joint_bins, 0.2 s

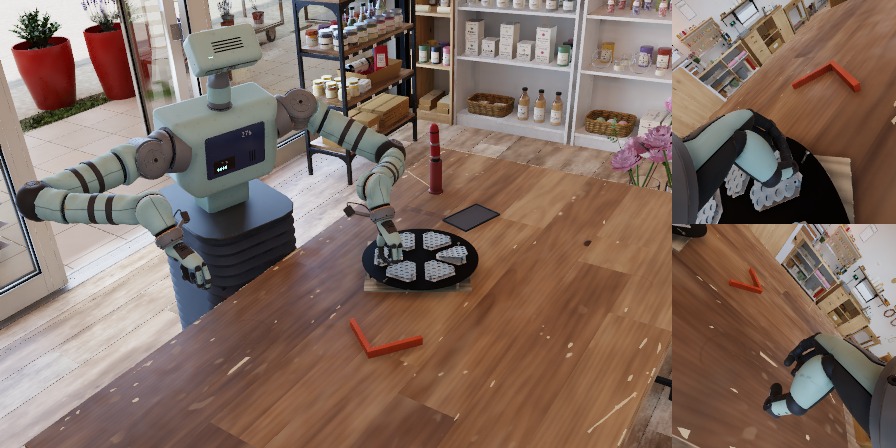R joints 21 91 -11 130 84 -68 62, 451 -319 151, 0 1 -100, 98 18 0, 18, tips 14 18 91, 14 60 92, 5 36 62. L joints 56 47 -44 102 62 -82 84, 583 134 68, 0 -20 -98, -100 2 -1, 0, tips 15 -32 86, 17 -42 86, 5 -36 60. Torso joints 187. Base. Camera 1708 -828 1007, -71 51 -48, 61 79 -7

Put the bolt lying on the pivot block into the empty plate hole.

128 128 128 128 128 128 128 57 128 128 128 128 128 128 128 128 128 125 124 130 131 122 111 164 9 126 140 135 125 113 137 128 128 131 128 128 128 128
